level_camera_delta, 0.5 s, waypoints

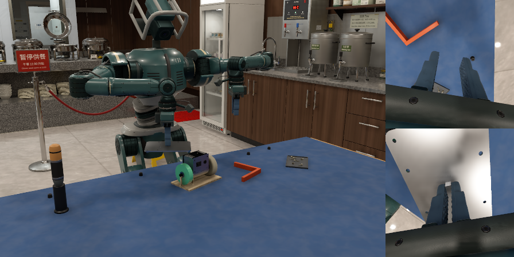R -95 405 1328, -1 100 0, 3 0 -100, 7. L 185 349 1598, 0 100 0, -9 0 100, 32. Base. Camera 590, 0 26 97, 100 1 0

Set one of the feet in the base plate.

R584522551500436499497 L546590567500431500500 B500500500
